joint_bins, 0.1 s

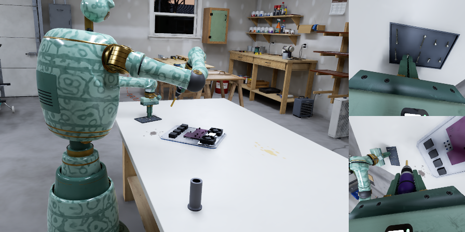R joints 73 51 -54 100 129 -103 -99, 505 -203 249, 4 50 -86, -7 -86 -50, 32. L joints 63 11 -64 62 85 -107 153, 556 91 16, 0 0 -100, -97 25 0, 2. Torso joints 307. Base. Camera -716 -1223 557, 72 63 -28, 66 -75 4

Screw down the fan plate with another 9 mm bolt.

128 128 128 128 128 128 128 0 127 129 132 135 130 120 134 0 128 128 128 128
